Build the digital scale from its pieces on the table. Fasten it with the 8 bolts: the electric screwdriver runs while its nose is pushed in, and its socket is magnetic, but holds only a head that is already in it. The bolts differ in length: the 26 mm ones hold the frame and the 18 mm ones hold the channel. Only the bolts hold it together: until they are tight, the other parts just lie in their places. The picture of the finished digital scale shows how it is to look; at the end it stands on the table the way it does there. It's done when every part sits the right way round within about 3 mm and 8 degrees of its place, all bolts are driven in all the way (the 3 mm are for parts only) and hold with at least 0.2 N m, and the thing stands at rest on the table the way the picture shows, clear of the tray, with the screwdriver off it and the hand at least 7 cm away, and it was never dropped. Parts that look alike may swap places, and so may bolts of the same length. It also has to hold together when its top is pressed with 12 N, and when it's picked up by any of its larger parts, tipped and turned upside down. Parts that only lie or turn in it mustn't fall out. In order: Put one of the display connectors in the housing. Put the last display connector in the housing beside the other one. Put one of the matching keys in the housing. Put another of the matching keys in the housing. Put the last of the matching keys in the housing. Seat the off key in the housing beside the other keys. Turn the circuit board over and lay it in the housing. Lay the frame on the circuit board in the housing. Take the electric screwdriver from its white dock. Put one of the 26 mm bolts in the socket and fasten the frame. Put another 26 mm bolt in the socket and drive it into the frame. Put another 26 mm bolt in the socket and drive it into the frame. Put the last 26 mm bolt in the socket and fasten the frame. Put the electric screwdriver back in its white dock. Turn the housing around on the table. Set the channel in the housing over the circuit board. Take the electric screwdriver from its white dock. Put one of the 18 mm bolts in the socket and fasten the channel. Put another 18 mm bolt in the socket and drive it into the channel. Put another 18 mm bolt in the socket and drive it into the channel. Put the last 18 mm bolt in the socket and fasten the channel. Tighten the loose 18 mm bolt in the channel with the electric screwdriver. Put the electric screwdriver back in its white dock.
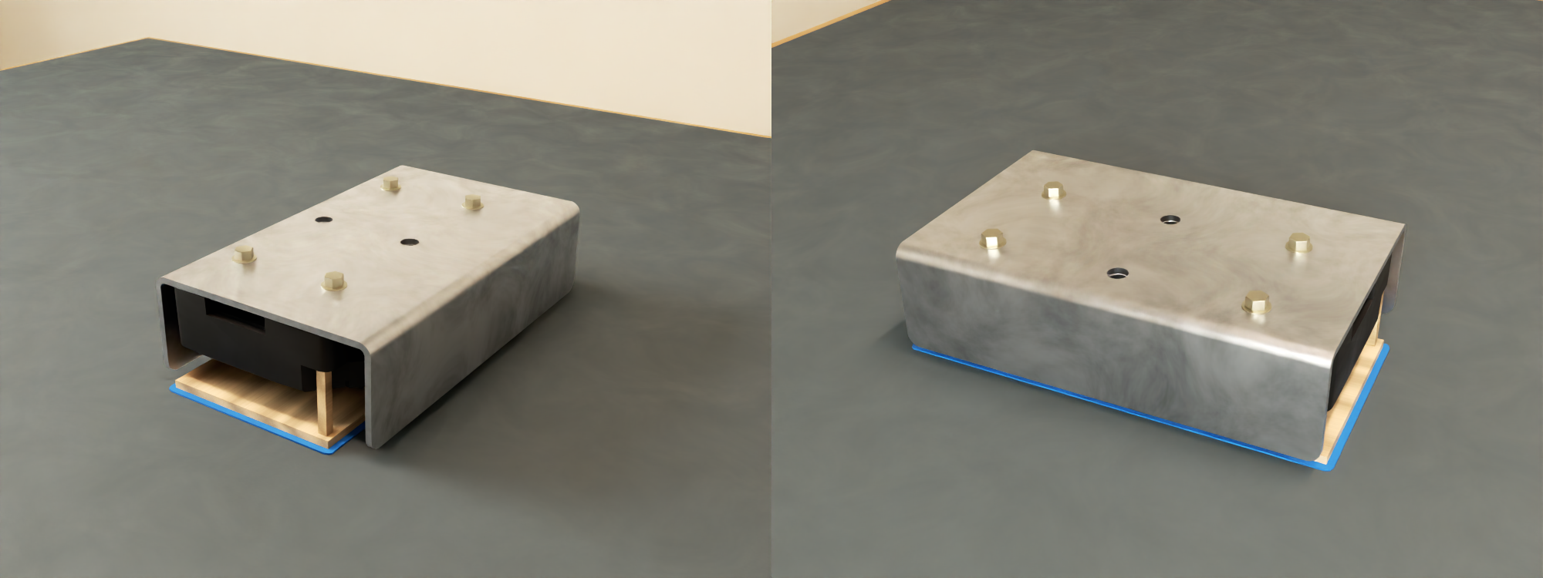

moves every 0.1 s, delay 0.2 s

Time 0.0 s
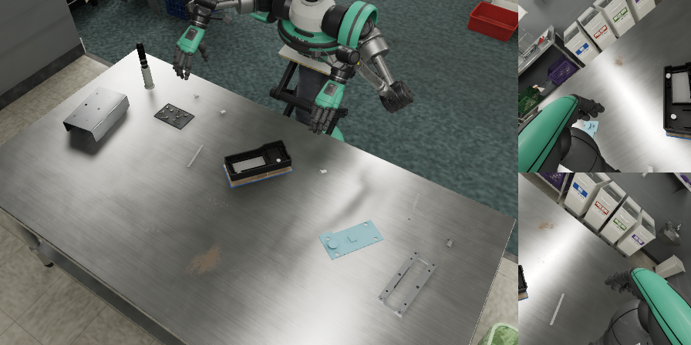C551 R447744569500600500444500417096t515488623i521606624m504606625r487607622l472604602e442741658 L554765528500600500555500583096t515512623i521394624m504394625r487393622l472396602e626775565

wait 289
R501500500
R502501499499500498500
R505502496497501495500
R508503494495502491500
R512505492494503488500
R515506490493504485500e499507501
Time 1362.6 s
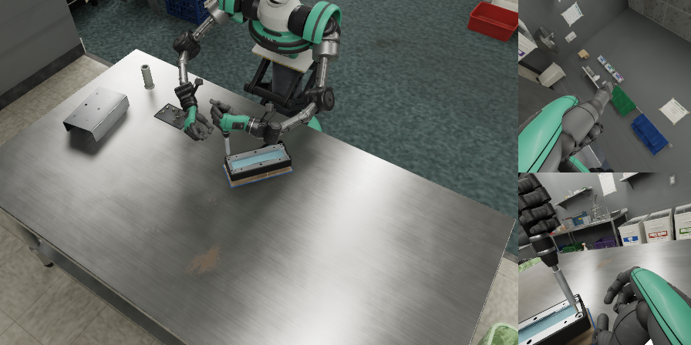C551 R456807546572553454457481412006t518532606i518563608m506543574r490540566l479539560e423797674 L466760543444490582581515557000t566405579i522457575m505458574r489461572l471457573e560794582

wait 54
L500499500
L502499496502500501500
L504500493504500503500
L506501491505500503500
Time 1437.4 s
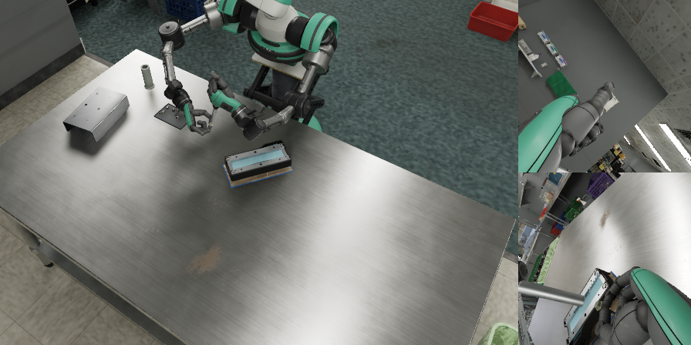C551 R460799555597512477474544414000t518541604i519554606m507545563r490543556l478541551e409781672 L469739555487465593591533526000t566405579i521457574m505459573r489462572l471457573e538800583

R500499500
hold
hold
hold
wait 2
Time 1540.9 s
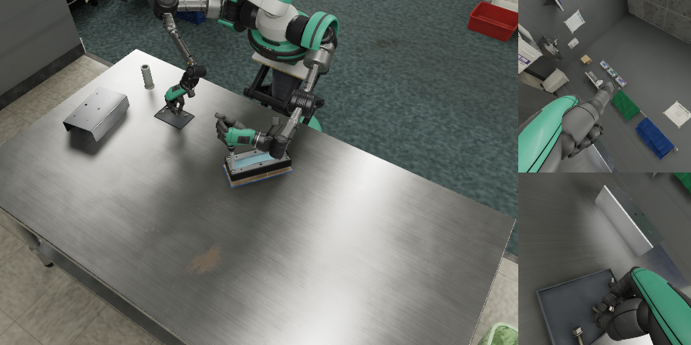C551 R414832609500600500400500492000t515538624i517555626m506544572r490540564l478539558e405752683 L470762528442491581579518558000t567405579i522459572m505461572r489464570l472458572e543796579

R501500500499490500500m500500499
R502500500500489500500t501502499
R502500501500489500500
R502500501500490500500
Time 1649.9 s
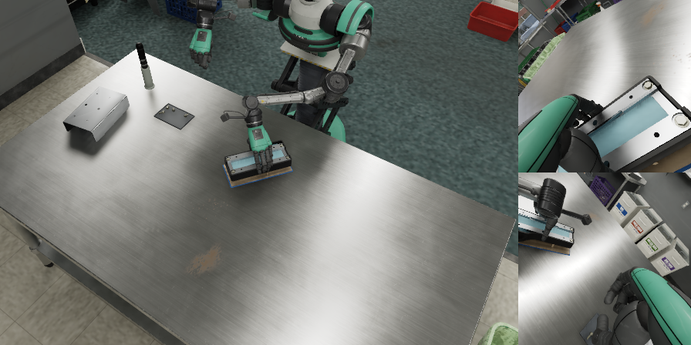C551 R452771607500600500479500402007t517531606i518563608m506543574r490540566l478540559e436756707 L499822531501600497468503595095t515507624i521395624m504400625r488398622l473402606e572779583

Lt502459503i500526502r500504501
Li500521501r500505501
hold
L500501500r500504501
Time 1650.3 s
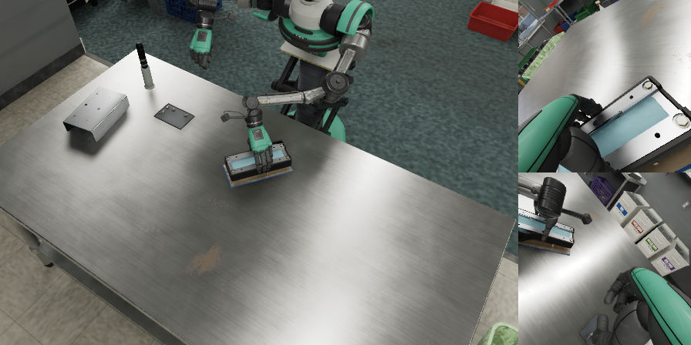C551 R452771607500600500479500402007t517531606i518563608m506543574r490540566l478540559e436756707 L499822531501600500468501595093t515509624i521401625m504400625r488400622l473405607e572779583

L500497499t501459502r500505501
L500493499
L501488499499500501500
L501483500499501501500
L500482500499505501500
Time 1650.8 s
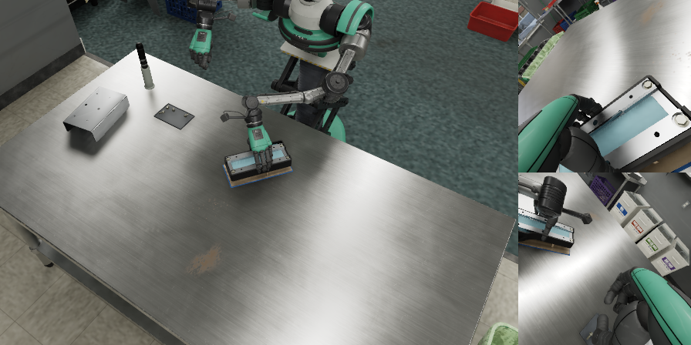C551 R452772607500600500479500402007t517531606i518563608m506543574r490540566l478540559e436756707 L499821531501600500468500595093t515508624i521401625m504400625r488399622l473406607e572779583

L499484501500510501500t500461502i500522502m500513500
L499489501500514501500
L498494501500517500500t499461502e516499493
L498497502500519500500
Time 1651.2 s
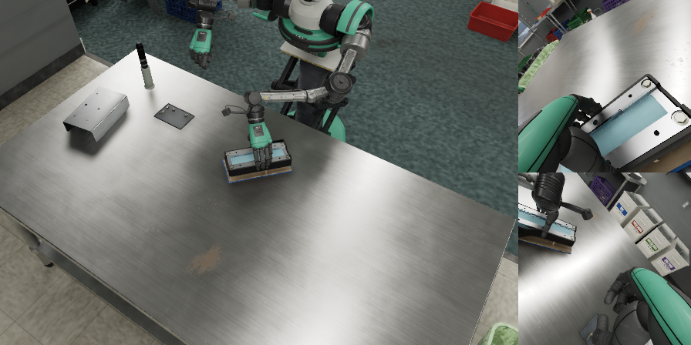C551 R452771607500600500479500402007t517531606i518563608m506543574r490540566l478540559e436756707 L499817531500600499482500598093t516507624i521400625m504399625r488399622l473406607e576778581

L498495502500519500500
L498495502500518501500
L498496503500518501500t498461502
L499496503500518500500
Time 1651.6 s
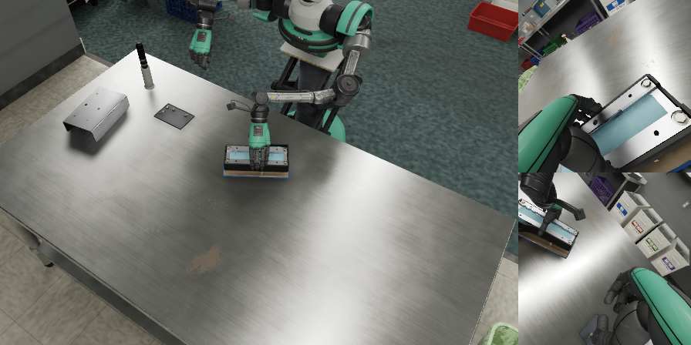C551 R452771607500600500479500402007t517531606i518563608m506543574r490540566l478540559e436756707 L497817531500600499510501599093t516508624i521400625m504399625r488399622l473406607e583778579

L499495503500519500500e514498497
L499495503500519500500
L499496502500518501500t499462502
L499496503500518501500
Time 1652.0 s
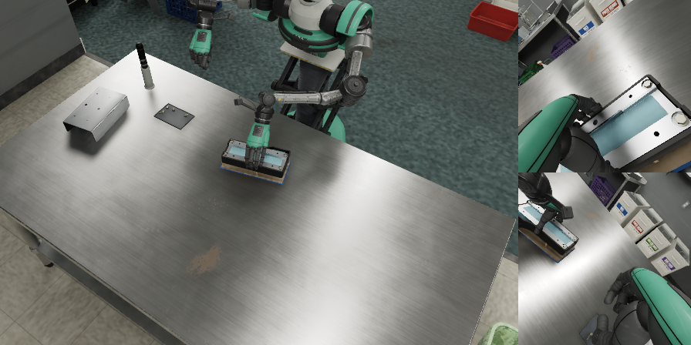C551 R452771607500600500479500402007t517531606i518563608m506543574r490540566l478540559e436756707 L497817532500600499538501593093t515508624i521400625m504399625r488399622l473406607e589778578

L500496503500518500500
L500496503500518500500
L499496503500518500500e508497498
L499495504500519500500
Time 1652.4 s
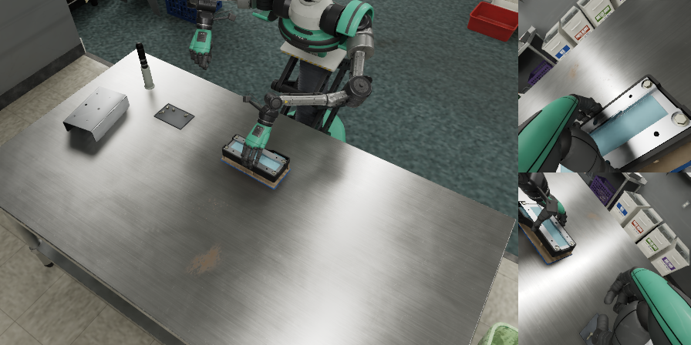C551 R452772607500600500479500402007t517531606i518563608m506543574r490540566l478540559e436756707 L496817533500600499562501578093t515508624i521400625m504399625r488399622l473406607e593779577

L500495504500519501500r501506501
L500496504500518501500
L501496503500518500500
L501496503500518500500
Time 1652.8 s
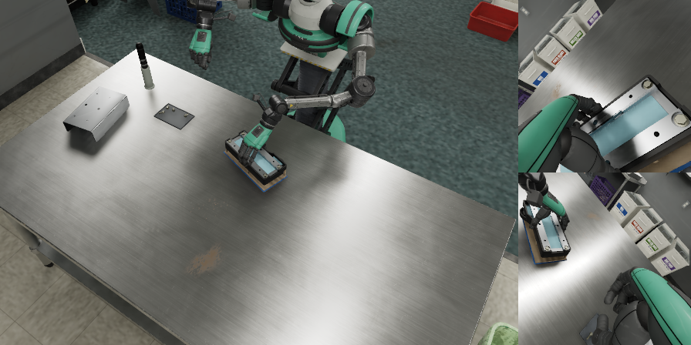C551 R452772607500600500479500402007t517531606i518563608m506543574r490540566l478540559e436756707 L496817534499600499582501558093t515508624i521400625m504399625r488399622l473406607e595779577

L501496504500518500500
L501496504500518500500r500507501
L501496504500519500500m499513500
L501496504500519500500
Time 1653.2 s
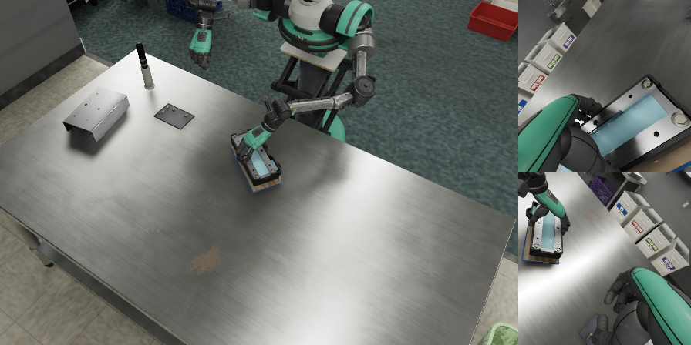C551 R452772607500600500479500402007t517531606i518563608m506543574r490540566l478540559e436756707 L496817535500600499594501533093t515508624i521400625m504399625r488399622l473406607e595779577

L501496504500518500500
L501496503500518500500t499463502
L502495503500519500500
L502495503500519500500
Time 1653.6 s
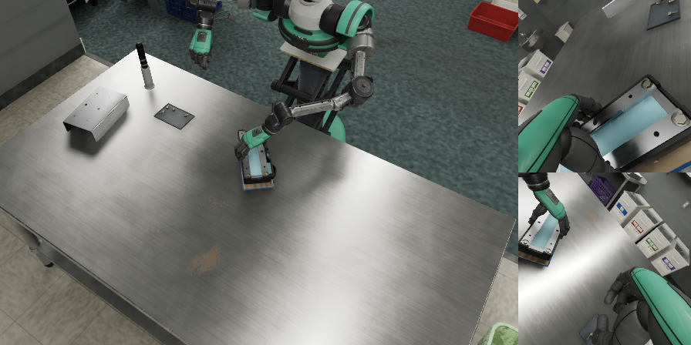C551 R452772607500600500479500402007t517531606i518563608m506543574r490540566l478540559e436756707 L496817536500600500600500505093t515508624i521400625m504399625r488399622l473406607e592779577

L502496503500518500500
L501497503500517500500e488493501
L502497503500515500500
L502499503500510500500m500513500
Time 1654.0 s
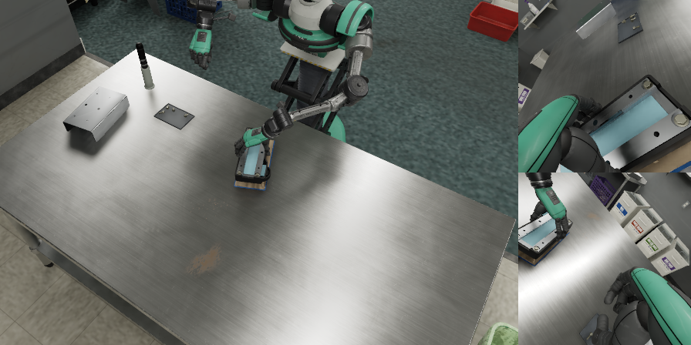C551 R452772607500600500479500402007t517531606i518563608m506543574r490540566l478540559e436756707 L497817537499600500597501477093t515508624i521400625m504399625r488399622l473406607e587777578

L501502502500505500500
L501504502
L500504501
L500504501
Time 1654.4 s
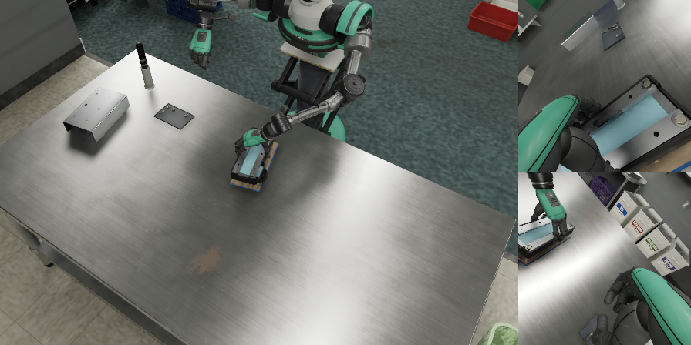C551 R452772607500600500479500402007t517531606i518563608m506543574r490540566l478540559e436756707 L497819538499600500595501467093t514508624i521400625m504399625r488399622l473406607e584777578

L501503501
L501501501
Lt500464502
hold
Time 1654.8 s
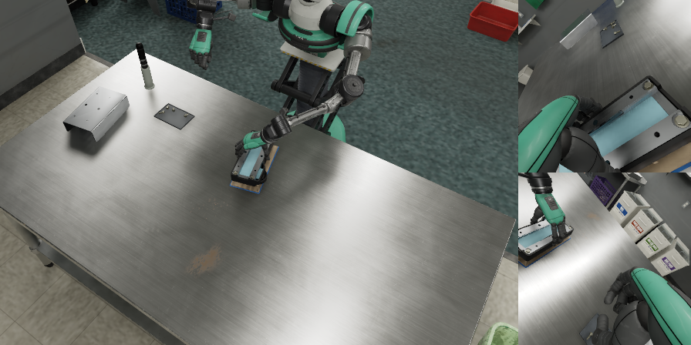C551 R452771607500600500479500402007t517531606i518563608m506543574r490540566l478540559e436756707 L497822538499600500595500468093t514508624i521400625m504399625r488399622l473406607e584778578

hold
Lr500508501
hold
L501501500t500468503i500519502m500512500r500507501
Lt500486503i500509502m500505501r500503501
Lt499500500i500499500m500499500r500499500
Lt501500500i500499500l500499500
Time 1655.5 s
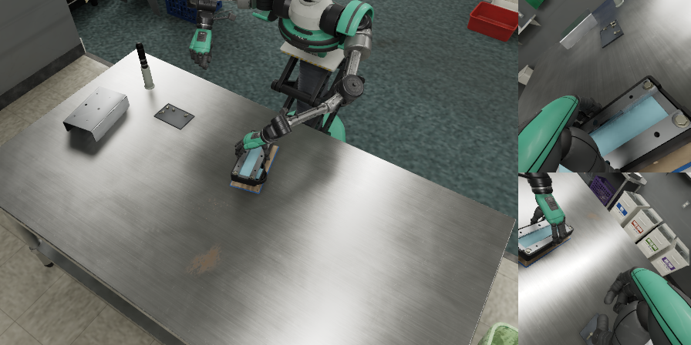C551 R452771607500600500479500402007t517531606i518563608m506543574r490540566l478540559e436756707 L497822538499600500595501468094t514509624i521400625m504399625r488399622l473406607e584778579

Lt501500500i500499500m500498500r500498500l500498499
Lt500501500i500499500m500498500r500498500l500497499
Lt500502499i500500501m500496500r500496500
Lt500508496i500490496m500491497r500491497l500489494
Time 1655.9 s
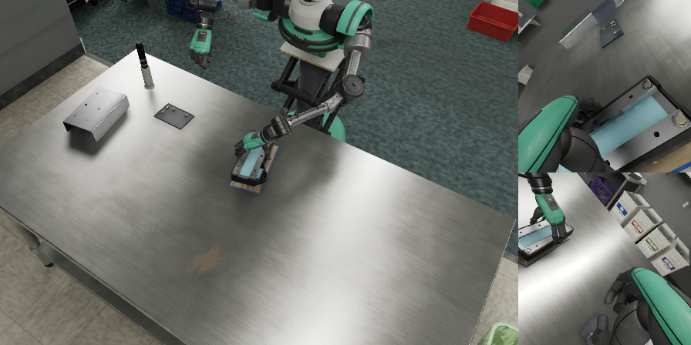C551 R452772607500600500479500402007t517531606i518563608m506543574r490540566l478540559e436756707 L497822538499600500595500468096t515511623i521397624m504396625r488396622l473405607e584778579

Lt500514492i500486493m500489495r500490495l500486492
Lt500509494i500491494r500492495l500489493
Lt500503498i500490493l499493495
Li500498498m500499499r500498499l499496497
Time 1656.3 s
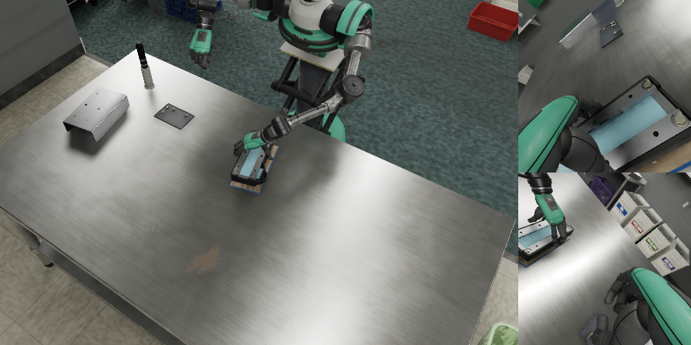C551 R452772607500600500479500402007t517531606i518563608m506543574r490540566l478540559e436756707 L497822538499600500595501468096t515523617i521385620m504386621r488386617l473391599e584778579

Lt500498500i500501500
hold
Li500502501
L500493501
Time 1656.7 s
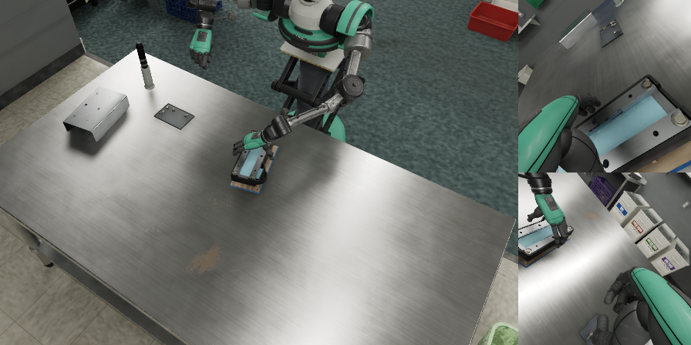C551 R452771607500600500479500402007t517531606i518563608m506543574r490540566l478540559e436756707 L497822538500600500595500468096t515521618i521384618m504385620r487384616l472388596e584778579

L501486501
L501478500
L500474500
L500476500
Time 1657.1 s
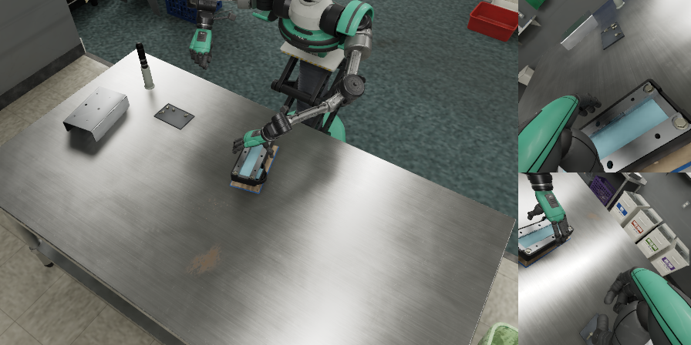C551 R452771607500600500479500402007t517531606i518563608m506543574r490540566l478540559e436756707 L497817538499600500595501468096t515521618i521385619m504385620r487384616l472388596e585777578

L500480500
L499488500
L499495501
hold
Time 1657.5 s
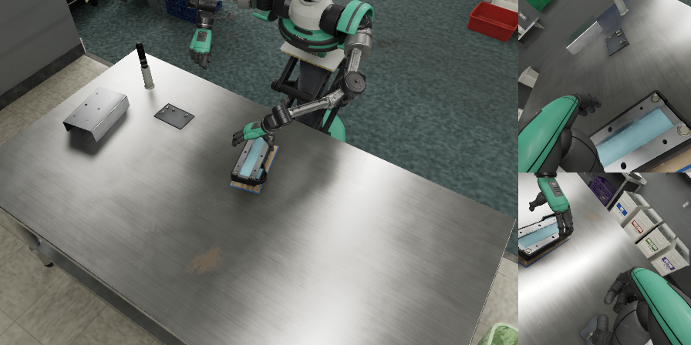C551 R452771607500600500479500402007t517531606i518563608m506543574r490540566l478540559e436756707 L497809538499600500595501468096t515521618i521385619m504385620r487384616l472388596e584773577

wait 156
Lt506492504i501497498m500499500
Lt541469504i502488493m500490498r499496499l500499499
Lt561437490i504482489m500480494r498488495l497497497
Lt550412468i504481486m500472488r496478487l492493493
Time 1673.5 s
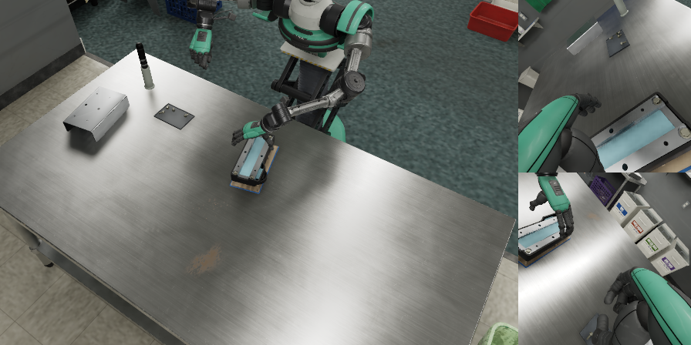C551 R452771607500600500479500402007t517531606i518563608m506543574r490540566l478540559e436756707 L497808538499600500595501468096t520517620i522383617m504384620r487384616l472387596e584773577

Lt505408455i503488489m501476486r496479485l490491491
Lt480436465r497488491l492494493
Lt476470484i501494493r499494494l496497496
Lm500497498r500496496l498499498
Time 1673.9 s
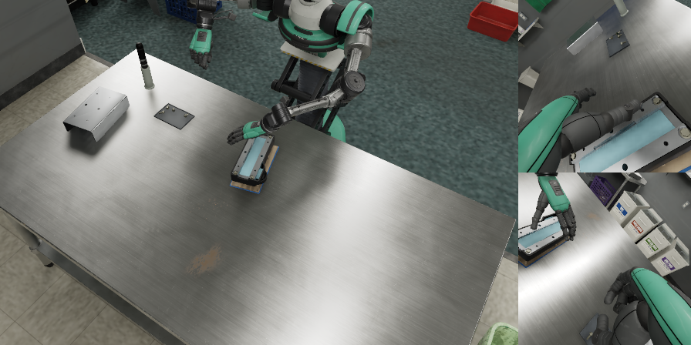C551 R452771607500600500479500402007t517531606i518563608m506543574r490540566l478540559e436756707 L497808538499600500595500468042t577414583i526362602m504352606r483360602l463379588e584773577

Lt494497499r500497497
Lt497498500m500498498
Rt504502501i500503502m500500501 Lt498499501
Rt524513502i497522509m500501514r500499505l501500501 Lt499500500
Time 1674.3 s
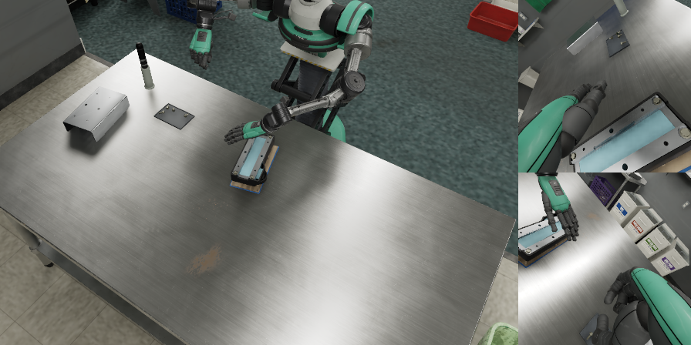C551 R452771607500600500479500402007t517531606i518563608m506543574r490540566l478540559e436756707 L497808538499600500595501468029t557397574i527357597m505348603r483355597l460377585e584773577

Rt541530495i501552507m498530546r498509534l500500517 Lt501500500
Rt542546482i504564494m497582543r493551553l493521541 Lt500500499
Rt521553470i509549484m499600512r493596529l482564536
Rt498544471i508524485m501573484r494587499l482576509
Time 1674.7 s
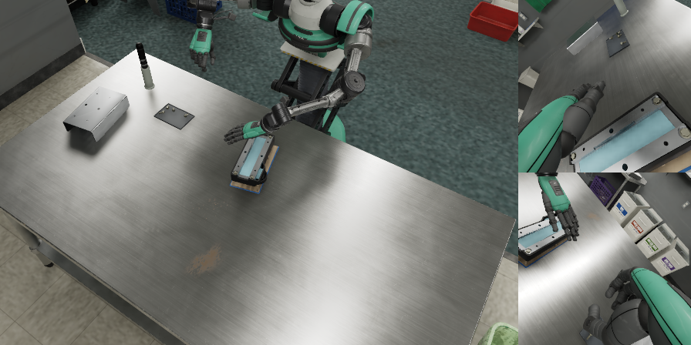C551 R452771607500600500479500402014t551551607i516602618m504557611r490542590l479538571e436756707 L497808538499600500595501468029t556396574i527357597m505347602r483355597l460377585e584773577

Rt486528481i506509492r499547482l488557485
Rt493510493i503506495m500510492l497525484
Rt495504498m500506494r500509492l500509492
Rt497501501i500503497r500507493
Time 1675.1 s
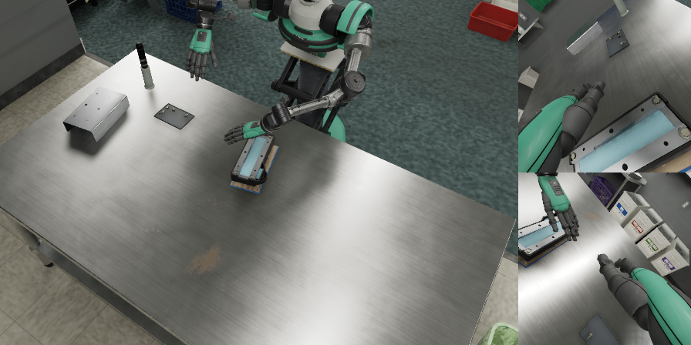C551 R452771607500600500479500402026t559603574i526639601m504648607r482637605l460618590e436756707 L497808538499600500595501468029t556396574i527357597m505347602r483355597l460377585e584773577

hold
R500499500t501499501m500501499 L500498500
R500494499500501499500t501500500r500499500 L499489500502498500500
R500489498500502498500r500503496 L496479501504495500500e496487499
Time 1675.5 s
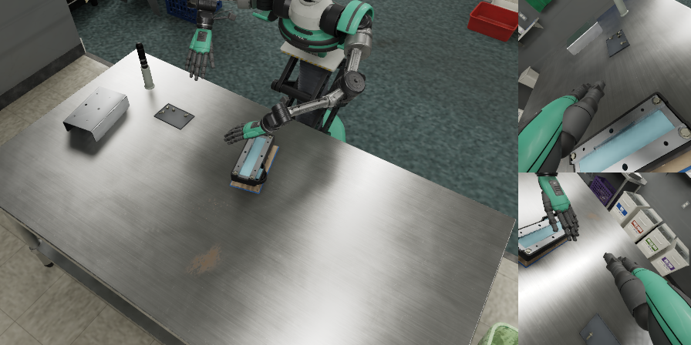C551 R452771607500600500479500402029t556604575i527643597m504653602r482642601l460623585e436756706 L497808538499600500595501468029t556396574i527357597m505347602r483355597l460377585e584773577

R497491494500505494500t501500500 L491471505510488499500
R494496489500509489500 L486466508515482499500
R492500486501511486500t498501500 L482466509518480499500
R491502484501512485500 L481465508518479499500
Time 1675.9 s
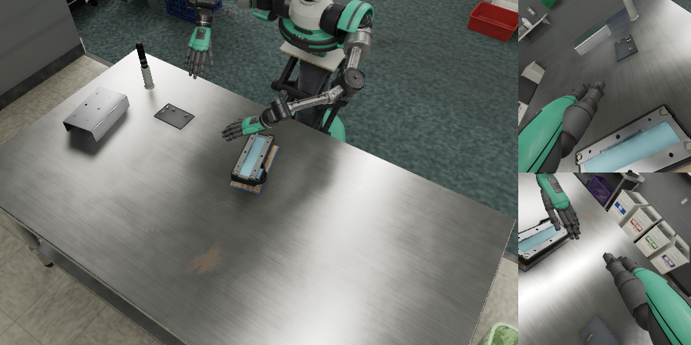C551 R452768605507600500474502404030t558603574i527643597m504653602r483642601l460623585e436755703 L494798540499599511598503481029t556396574i527357597m505347602r483355597l460377585e581767577

R491502484500512485500t497501500r500499500 L482465509518479499500
R491502486500512486500r500503496 L484466510518479499500
R492502487500512486500t501500500 L484468509518479499500
R493502486500512486500t501500500 L484471508518479499500
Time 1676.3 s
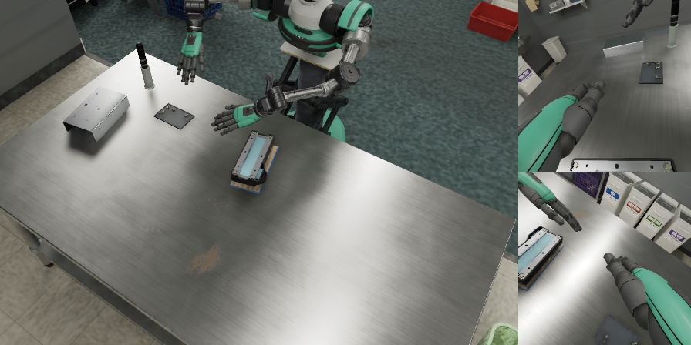C551 R448769598529596498458511410029t555604574i526643597m504653602r483640603l460623585e437756697 L486783545493593537599502513029t556396574i527357597m505347602r483355597l460377585e576762578

R492502486500512486500 L485476508519479499500
R492502486500512485500 L487480508519479500500
R492503486500512485500 L488483507518479499500e507500497
R492503486500512486500t501500500r500499500e502501491 L489486506518479499500
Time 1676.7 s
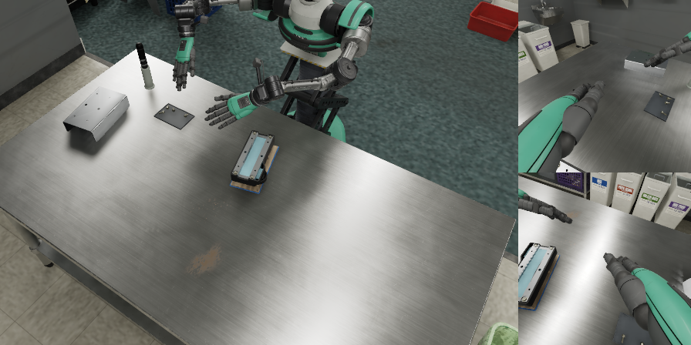C551 R446770591549587492446522419029t556604574i526643597m504653602r483642601l460623585e438758693 L479771549478579557590493543029t556396574i527357597m505347602r483355597l460377585e575760578

R492503486501513486500r499503496 L490488505519479499500
R493502486500513486500t499500500 L491491505519479499500
R493504486500512485500 L491495504518479499500
R492503486500512485500 L491497504518479499500
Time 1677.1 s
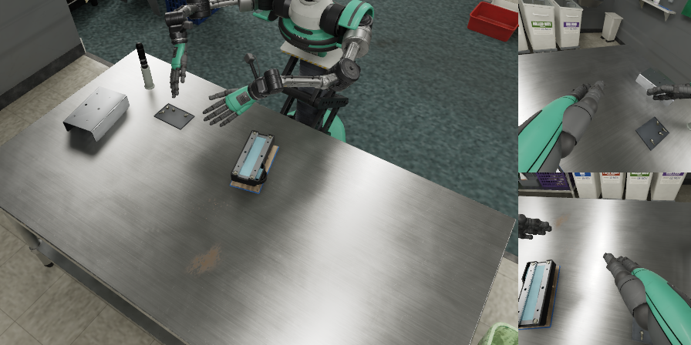C551 R443771585564574482439537430030t557604574i526643597m504653602r483641603l460623585e439759689 L473764552459562567572477566029t556396574i527357597m505347602r483355597l460377585e578761577

R493503486500512486500r500503496 L492500503519479499500
R494503487500512486500 L492502503519479499500
R494502487501512485500 L493505503518479499500
R493502487501512485500 L494507502518479499500
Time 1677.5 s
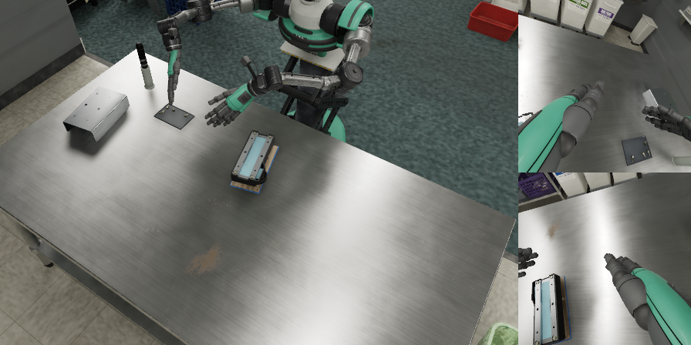C551 R440772578575559470437551442029t555604574i526643597m504653602r483642601l460623585e440761685 L468763553438544565549456576029t556396574i527357597m505347602r483355597l460377585e581764577

R494503486500512486500 L495510502519479499500
R494503486500512486500 L495512502519479499500
R494503487500512486500 L494512502518479500500
R494503489501511487500 L494512502518480499500e503504500
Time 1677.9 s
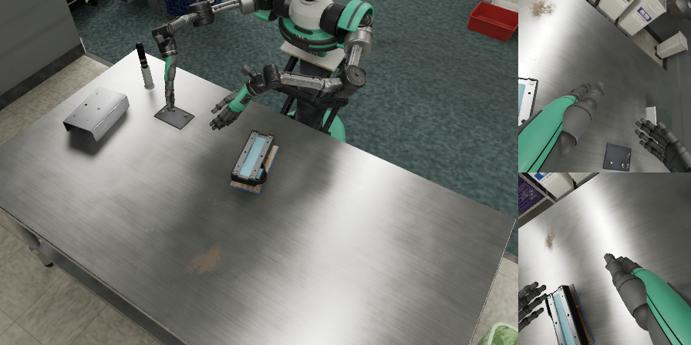C551 R438772571580542457441566454029t555604574i526643597m504653602r483642601l460623585e442763680 L465766553419528552524435572029t556396574i527357597m505347602r483355597l460377585e584768576

R496502492500508490500 L496509502515484499500
R498500495500506493500 L497507501511488499500
R499500497 L498504500506493500500
R500500499 L500501501
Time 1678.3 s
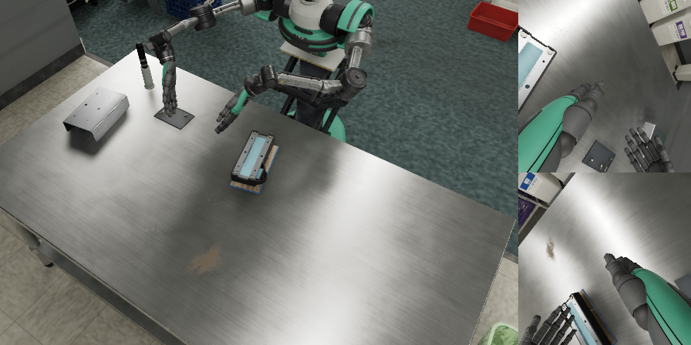C551 R436773566579528446447576462029t555604574i526643597m504653602r483642601l460623585e443764678 L462770553408518534506419558029t556396574i527357597m505347602r483355597l460377585e585769577

hold
hold
hold
hold
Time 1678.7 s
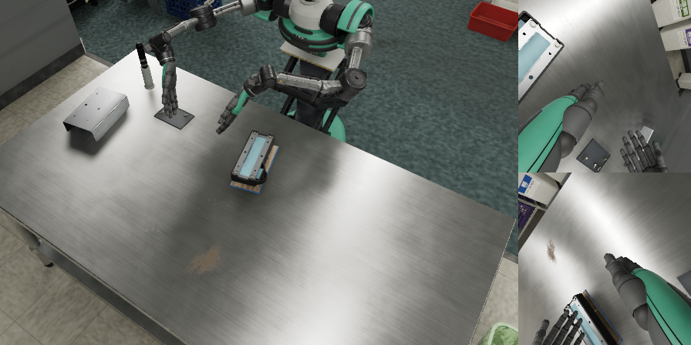C551 R436773566579527444448577463029t555604574i526643597m504653602r483642601l460623585e443764678 L462771553406517531504417555029t556396574i527357597m505347602r483355597l460377585e585770577

B500497500
B501491500
B503482500
B504474500
B505466500
B507459499
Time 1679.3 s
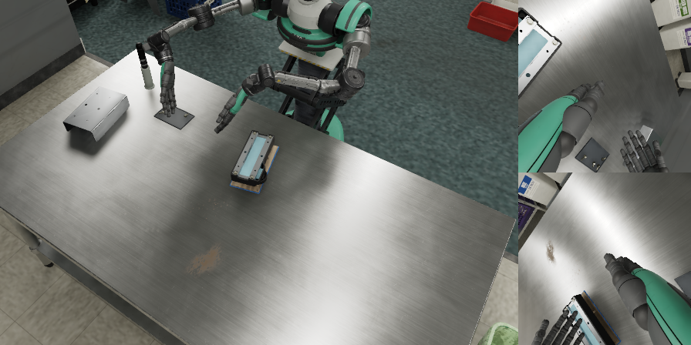C551 R431773568578527444447577463029t555604574i526643597m504653602r483642601l460623585e436764681 L458771555406516531504417555029t556396574i527357597m505347602r483355597l460377585e578770580

L499499501 B508452499
B508446500
B509441500
B509437499
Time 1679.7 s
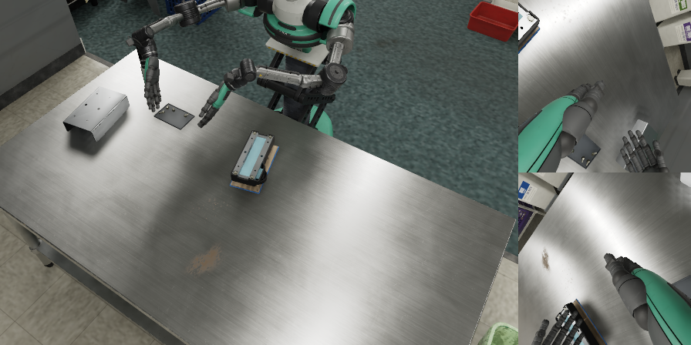C551 R413773576578527444448577464029t555604574i526643597m504653602r483642601l460623585e418764690 L439771564406516531504417555029t556396574i527357597m505347602r483355597l460377585e559770589

B510434499
B510432500
B511431500
B511431500
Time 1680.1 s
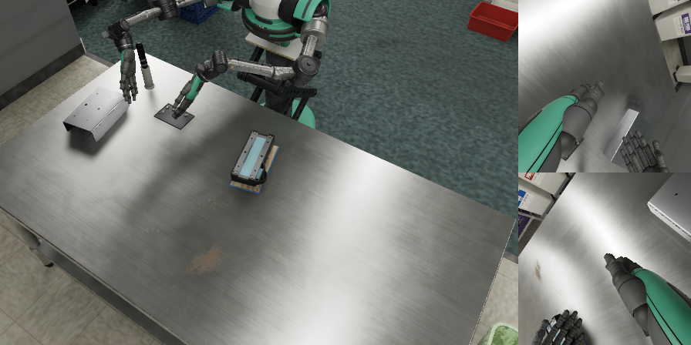C551 R387773589578527444448577464029t555604574i526643597m504653602r483642601l460623585e391764703 L413771576407516531504417555029t556396574i527357597m505347602r483355597l460377585e533770601

B510432499
B509435499
B509438500
B509442500
